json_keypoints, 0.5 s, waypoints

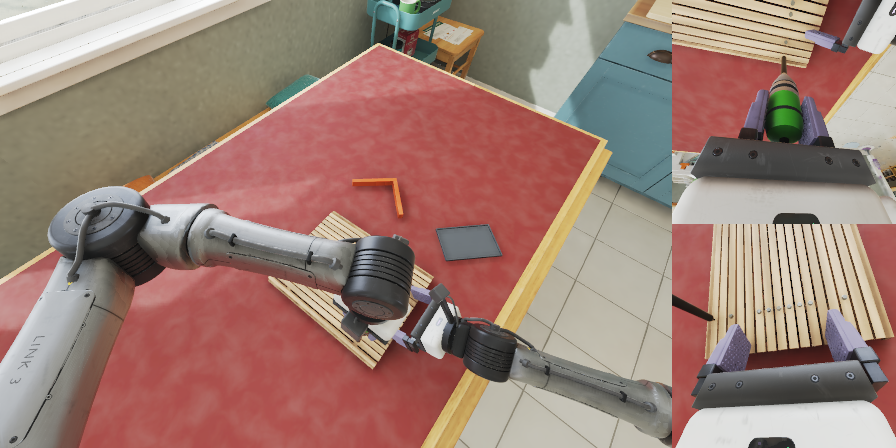R 403 -150 48, 54 66 -53, 78 -63 0, 94. L 351 -48 197, -1 0 -100, -63 -77 0, 37. Base. Head 0 58. Camera 229 0 678, 54 0 -84, 0 -100 0
{"right": {"points": [339.0, -229.0, 110.9, 359.1, -113.9, 47.7, 447.6, -185.8, 47.7]}, "left": {"points": [352.2, -49.0, 317.3, 333.2, -70.7, 197.4, 369.5, -26.3, 197.3]}, "base": [0.0, 0.0, 0.000], "head": [-0.004, 1.006]}

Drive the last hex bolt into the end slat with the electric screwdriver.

{"right": {"points": [339.0, -228.9, 110.3, 358.9, -114.0, 46.8, 447.4, -185.9, 46.7]}, "left": {"points": [352.2, -46.8, 316.3, 336.3, -64.8, 196.4, 366.5, -27.8, 196.3]}, "base": [0.1, 0.2, 0.000], "head": [-0.007, 1.006]}
